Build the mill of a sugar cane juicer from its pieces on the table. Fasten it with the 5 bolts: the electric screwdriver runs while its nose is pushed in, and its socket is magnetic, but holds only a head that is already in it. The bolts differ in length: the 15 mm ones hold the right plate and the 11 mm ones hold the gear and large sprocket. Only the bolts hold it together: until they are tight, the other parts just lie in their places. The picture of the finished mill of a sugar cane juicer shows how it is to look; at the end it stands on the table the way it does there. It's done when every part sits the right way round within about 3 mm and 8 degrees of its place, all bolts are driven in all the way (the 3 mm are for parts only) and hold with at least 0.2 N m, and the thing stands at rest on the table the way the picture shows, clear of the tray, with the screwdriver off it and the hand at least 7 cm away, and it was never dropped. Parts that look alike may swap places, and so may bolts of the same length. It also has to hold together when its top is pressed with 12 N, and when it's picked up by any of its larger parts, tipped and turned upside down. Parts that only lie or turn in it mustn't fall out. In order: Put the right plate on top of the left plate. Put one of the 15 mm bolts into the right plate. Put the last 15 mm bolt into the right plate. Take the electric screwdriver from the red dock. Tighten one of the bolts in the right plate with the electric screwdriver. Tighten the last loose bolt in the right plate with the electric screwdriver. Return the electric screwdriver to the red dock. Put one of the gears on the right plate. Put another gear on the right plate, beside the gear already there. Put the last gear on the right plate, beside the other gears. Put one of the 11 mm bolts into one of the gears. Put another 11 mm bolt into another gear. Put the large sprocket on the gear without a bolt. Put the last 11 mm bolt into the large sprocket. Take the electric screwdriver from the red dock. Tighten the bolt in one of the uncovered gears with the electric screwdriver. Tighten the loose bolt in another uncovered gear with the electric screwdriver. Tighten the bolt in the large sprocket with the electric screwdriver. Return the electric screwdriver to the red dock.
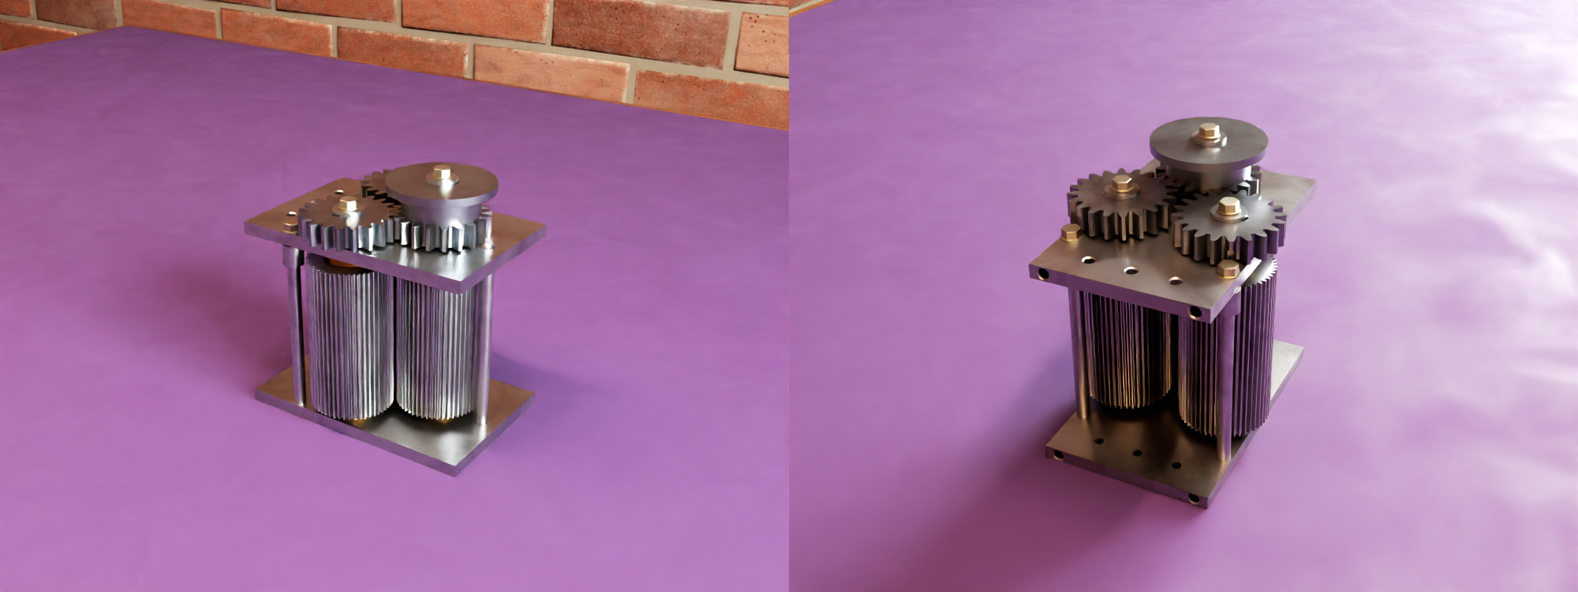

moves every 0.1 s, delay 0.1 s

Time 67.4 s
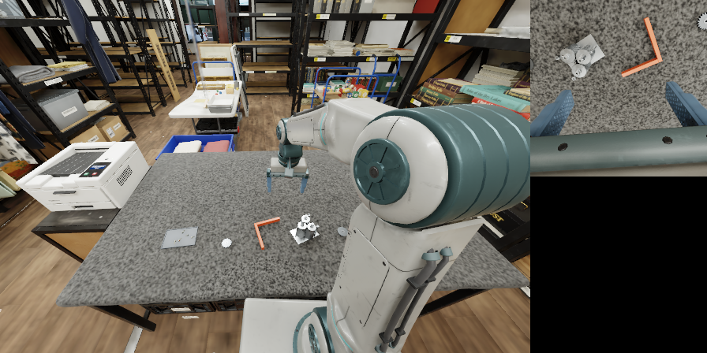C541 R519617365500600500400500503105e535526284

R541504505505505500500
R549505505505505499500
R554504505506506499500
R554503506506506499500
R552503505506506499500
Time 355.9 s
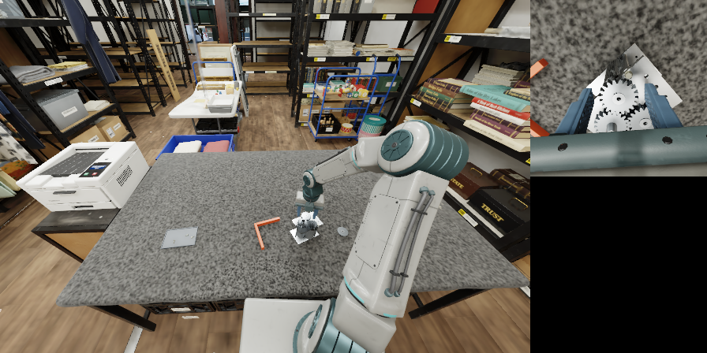C541 R545668375501600500597499477050e566546319

hold
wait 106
R500498500
R500491500
R499484500500500500469
R497478499
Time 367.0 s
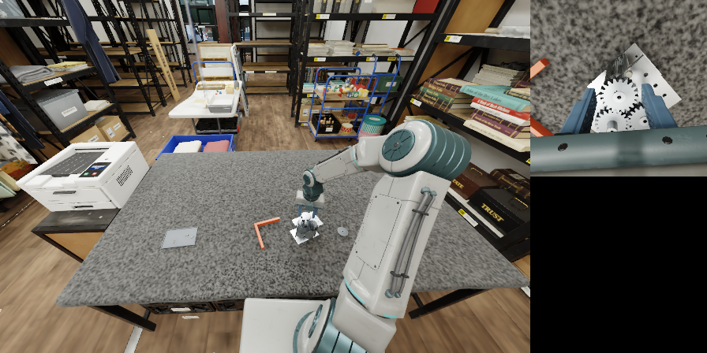C541 R545666375501600500597499477050e566545318

R492479499
R483488498500499500500
R473498498500498500500
R461503497500497500500
R453504497500497500500
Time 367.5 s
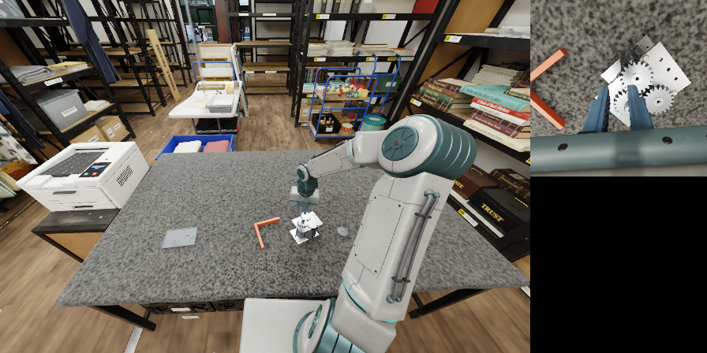C541 R536660374501600500598499479019e562542314

R449505496500497500500
R447506495500497500500
R445506493
R444506493500497501500
R445507493500497501500
